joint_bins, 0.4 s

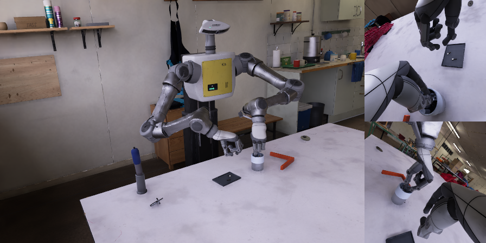R joints 14 42 -14 119 66 -65 -19, 579 -231 874, 15 21 -97, 56 79 26, 1, tips 18 38 122, 19 64 123, 7 47 80, -11 43 72. L joints 66 23 -80 102 44 -71 61, 575 -99 849, -15 10 -98, -80 57 18, 0, tips 17 -42 133, 19 -56 134, 7 -49 68, -11 -46 60. Torso joints 727. Base. Camera 1555 -982 1427, -85 43 -29, 47 88 -7

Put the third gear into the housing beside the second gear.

128 128 128 128 128 128 128 3 128 128 128 128 128 128 128 128 128 128 128 128 130 129 130 130 131 126 128 0 128 128 128 128 128 128 128 128 128 128 128 128 128 128 128 128
